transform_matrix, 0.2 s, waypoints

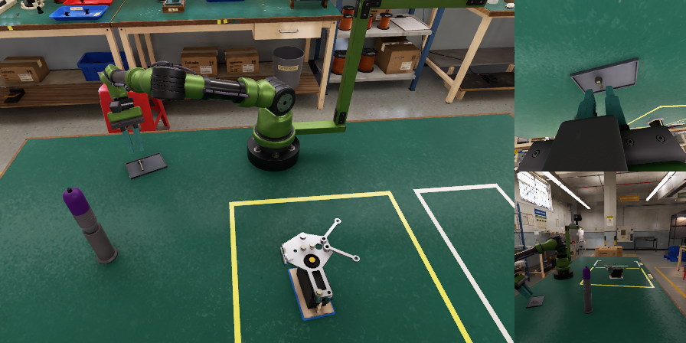R -1 -429 54, 49 17 -86, -32 95 0, 19. Camera 801 -128 683, -73 7 -68, 9 100 0
matrix: -0.810 -0.323 0.490 -0.001 -0.275 0.946 0.169 -0.429 -0.518 0.002 -0.855 0.054; gripper: 0.019

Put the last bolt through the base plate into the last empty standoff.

matrix: -0.810 -0.327 0.487 0.007 -0.279 0.945 0.172 -0.429 -0.517 0.003 -0.856 0.042
